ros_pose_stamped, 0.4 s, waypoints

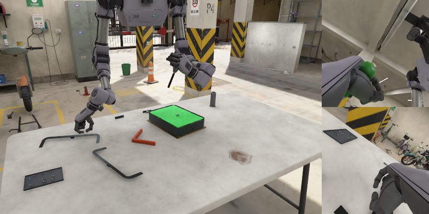R 296 -447 50, 1 2 -100, -1 -100 -2, 1, tips 16 35 109, 22 58 109, 5 44 74, -11 40 66, -27 37 60. L 364 18 441, -72 -67 20, -55 37 -75, 2, tips 14 -22 127, 19 -35 117, 5 -44 78, -11 -39 75, -27 -36 72. Base. Camera 1500 -502 641, -86 36 -37, 39 92 -1
right_pose: {position: {x: 0.2957, y: -0.4470, z: 0.0504}, orientation: {x: -1.000, y: 0.004, z: -0.007, w: 0.010}}
right_gripper: {position: 0.0012}
right_thumb: {thumb_x: 0.0157, thumb_y: 0.0348, thumb_z: 0.1086}
right_index: {index_x: 0.0219, index_y: 0.0583, index_z: 0.1093}
right_middle: {middle_x: 0.0050, middle_y: 0.0437, middle_z: 0.0740}
right_ring: {ring_x: -0.0113, ring_y: 0.0405, ring_z: 0.0657}
right_little: {little_x: -0.0270, little_y: 0.0375, little_z: 0.0596}
left_pose: {position: {x: 0.3644, y: 0.0179, z: 0.4408}, orientation: {x: -0.037, y: -0.633, z: 0.560, w: 0.534}}
left_gripper: {position: 0.0025}
left_thumb: {thumb_x: 0.0136, thumb_y: -0.0223, thumb_z: 0.1265}
left_index: {index_x: 0.0195, index_y: -0.0352, index_z: 0.1166}
left_middle: {middle_x: 0.0050, middle_y: -0.0445, middle_z: 0.0778}
left_ring: {ring_x: -0.0110, ring_y: -0.0393, ring_z: 0.0751}
left_little: {little_x: -0.0265, little_y: -0.0364, little_z: 0.0723}
base: {forward: 0.0000, left: 0.0000, turn_left: 0.000}

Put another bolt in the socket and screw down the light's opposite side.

right_pose: {position: {x: 0.2883, y: -0.4583, z: 0.0478}, orientation: {x: -0.999, y: 0.040, z: -0.002, w: 0.002}}
right_thumb: {thumb_x: 0.0158, thumb_y: 0.0349, thumb_z: 0.1083}
right_index: {index_x: 0.0222, index_y: 0.0583, index_z: 0.1092}
right_middle: {middle_x: 0.0050, middle_y: 0.0438, middle_z: 0.0735}
right_ring: {ring_x: -0.0114, ring_y: 0.0405, ring_z: 0.0658}
right_little: {little_x: -0.0270, little_y: 0.0375, little_z: 0.0597}
left_pose: {position: {x: 0.3602, y: 0.0195, z: 0.4464}, orientation: {x: -0.055, y: -0.636, z: 0.560, w: 0.529}}
left_gripper: {position: 0.0000}
left_thumb: {thumb_x: 0.0136, thumb_y: -0.0265, thumb_z: 0.1268}
left_index: {index_x: 0.0195, index_y: -0.0345, index_z: 0.1168}
left_middle: {middle_x: 0.0050, middle_y: -0.0439, middle_z: 0.0745}
left_ring: {ring_x: -0.0110, ring_y: -0.0402, ring_z: 0.0664}
left_little: {little_x: -0.0276, little_y: -0.0376, little_z: 0.0593}
base: {forward: 0.0001, left: -0.0001, turn_left: 0.000}
